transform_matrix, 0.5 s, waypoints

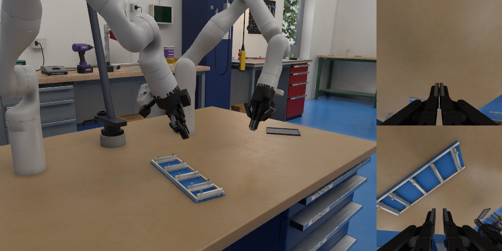R 423 5 152, 0 47 -88, -68 64 35, 14. L 414 368 106, 0 -42 -91, 99 12 -6, 2. Camera 1093 -584 408, -71 65 -26, 67 74 1
right matrix: -0.729 -0.684 -0.002 0.423 -0.603 0.642 0.474 0.005 -0.322 0.347 -0.881 0.152; gripper: 0.014
left matrix: -0.132 0.991 -0.003 0.414 0.901 0.119 -0.418 0.368 -0.414 -0.058 -0.909 0.106; gripper: 0.002

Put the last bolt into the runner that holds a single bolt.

right matrix: -0.351 -0.936 0.001 0.450 -0.740 0.278 0.613 0.079 -0.574 0.214 -0.790 0.158
left matrix: -0.037 0.999 0.001 0.454 0.831 0.031 -0.556 0.261 -0.555 -0.020 -0.831 0.122; gripper: 0.000
